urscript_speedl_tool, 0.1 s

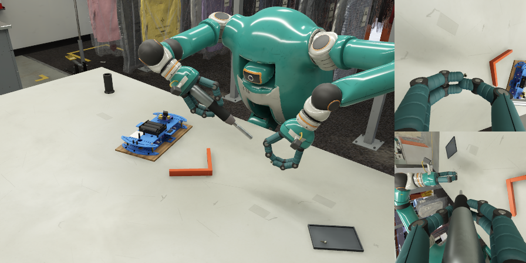R 50 431 942, 76 62 -18, -60 78 17, 21, tips 0 -19 145, 12 20 146, -12 19 146. L 212 563 848, -45 89 10, -82 -46 35, 0, tips 0 6 129, 12 -3 130, -12 -3 130. Base. Camera 651, 0 48 88, 100 0 0

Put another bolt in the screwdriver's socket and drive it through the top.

speedl(in_tool([0.000, 0.000, 0.000, 0.00, 0.00, 0.00]), a=5) # right
rq_move(243) # right
set_thumb([0.000, 0.000, 0.000]) # right
set_index([0.000, 0.000, 0.000]) # right
set_middle([0.000, 0.000, 0.000]) # right
speedl(in_tool([-0.070, 0.108, 0.009, -0.23, 0.04, 0.78]), a=5) # left
rq_move(255) # left
set_thumb([0.000, 0.000, 0.000]) # left
set_index([0.000, 0.000, 0.000]) # left
set_middle([0.000, 0.000, 0.000]) # left
set_base([0.000, 0.000, 0.00])
